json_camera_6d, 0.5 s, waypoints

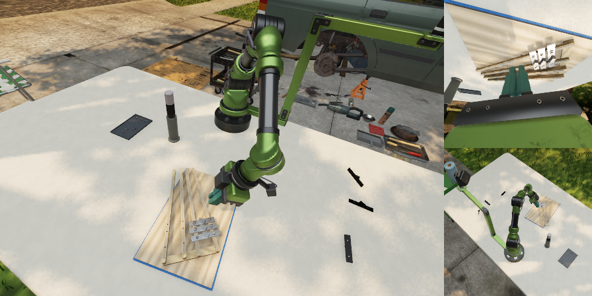R -20 140 548, -51 55 65, 6 78 -62, 6. Camera 562, 8 -72 -69
{"arm": {"position": [-0.020, 0.140, 0.548], "rotation": [0.855, 0.282, 0.434, 0.057, 0.783, -0.620], "gripper": 0.006}}

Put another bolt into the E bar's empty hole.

{"arm": {"position": [-0.030, 0.160, 0.523], "rotation": [0.776, 0.617, -0.130, -0.517, 0.505, -0.691], "gripper": 0.000}}
